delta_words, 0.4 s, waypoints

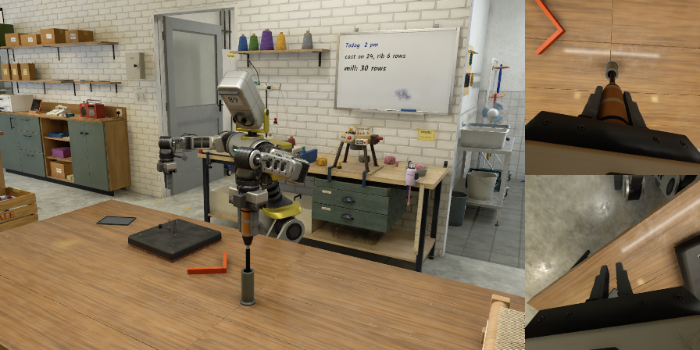R -447 524 1933, 0 100 0, 59 0 -81, 14. L -39 436 1134, 0 100 0, 74 0 -67, 35. Base. Camera 666, 0 24 97, 100 0 0

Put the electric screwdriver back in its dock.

R right 0 close 1 L left 1 down 48 tipaway 0 close 10
